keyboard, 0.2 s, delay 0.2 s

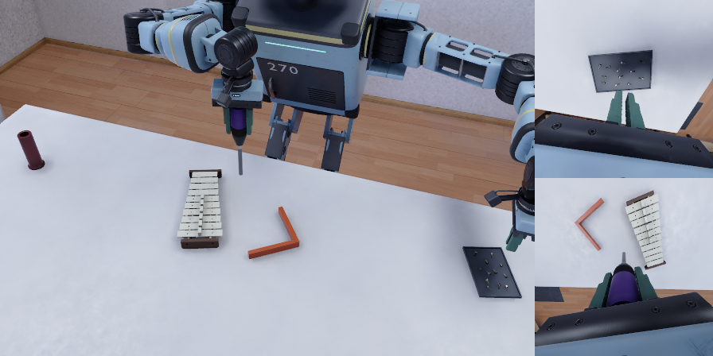R -67 695 958, -1 100 1, -100 -1 7, 38. L 557 863 744, -1 100 0, 33 0 94, 8. Base. Camera 965, 0 67 75, 100 0 0

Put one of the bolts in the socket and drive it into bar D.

R> x36 L> d1 f5 s1 e18
